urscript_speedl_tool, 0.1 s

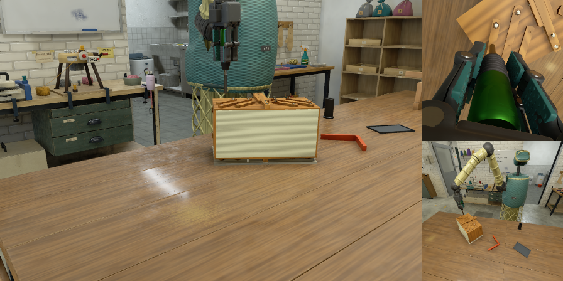R 42 72 1128, 2 100 2, 68 0 -73, 29. Base. Camera 387, 0 29 96, 100 1 0

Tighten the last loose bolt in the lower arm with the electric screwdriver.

speedl(in_tool([0.086, -0.004, 0.006, 0.00, 0.00, 0.00]), a=5)
rq_move(253)
set_base([0.000, 0.000, 0.00])
